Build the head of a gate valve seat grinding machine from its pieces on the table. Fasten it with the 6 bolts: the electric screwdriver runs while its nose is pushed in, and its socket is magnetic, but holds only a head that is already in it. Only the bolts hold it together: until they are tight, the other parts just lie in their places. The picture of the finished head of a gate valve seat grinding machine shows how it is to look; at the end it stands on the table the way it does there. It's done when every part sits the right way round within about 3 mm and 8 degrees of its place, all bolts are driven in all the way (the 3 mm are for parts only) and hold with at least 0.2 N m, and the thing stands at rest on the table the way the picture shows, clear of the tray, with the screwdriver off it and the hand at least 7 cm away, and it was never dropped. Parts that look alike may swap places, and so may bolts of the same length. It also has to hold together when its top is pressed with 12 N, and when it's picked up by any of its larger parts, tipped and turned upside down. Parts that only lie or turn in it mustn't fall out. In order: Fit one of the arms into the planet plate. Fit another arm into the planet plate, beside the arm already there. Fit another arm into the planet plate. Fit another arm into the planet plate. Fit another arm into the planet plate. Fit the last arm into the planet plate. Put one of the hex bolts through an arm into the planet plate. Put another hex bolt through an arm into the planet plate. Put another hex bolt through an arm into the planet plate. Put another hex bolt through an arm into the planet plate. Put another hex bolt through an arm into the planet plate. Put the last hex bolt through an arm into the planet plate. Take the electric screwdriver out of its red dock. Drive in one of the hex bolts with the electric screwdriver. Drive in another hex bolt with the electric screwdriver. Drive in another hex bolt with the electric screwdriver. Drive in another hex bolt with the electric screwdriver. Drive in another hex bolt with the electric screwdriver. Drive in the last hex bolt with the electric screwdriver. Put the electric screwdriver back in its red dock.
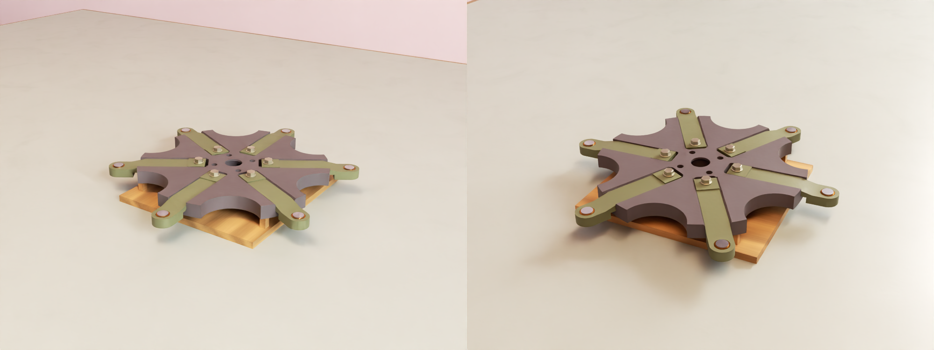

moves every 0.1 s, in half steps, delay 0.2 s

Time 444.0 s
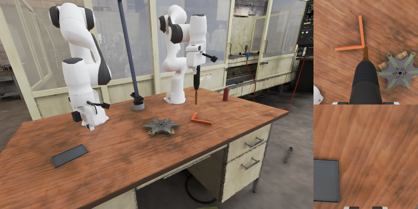C520 R421580396501600500574499433013e390456482 L560538469501600500455500411036e532456583

L571476536500424500500
L568476538500424500500
L570480540501424498500
L573480545501424498500
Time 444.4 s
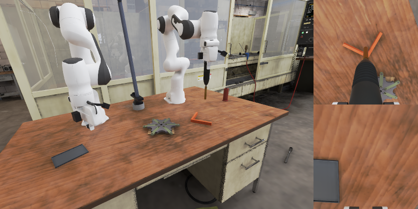C520 R421580396501600500574499433013e390456482 L576534477500600500512500401036e529456585

L570484548500422500500
L565484549500422500500
L563484549500424500500e481504495
L567484550500424500500
